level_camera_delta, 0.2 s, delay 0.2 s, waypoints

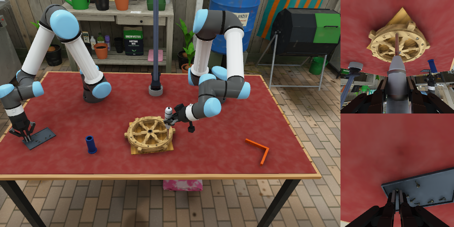R -743 971 893, 14 97 -22, 84 0 54, 6. L 28 805 890, -63 65 42, -57 -1 -82, 37. Camera 1001, 2 65 76, 100 -4 0

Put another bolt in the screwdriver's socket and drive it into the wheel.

R498502502525500515502 L500499500500500500490
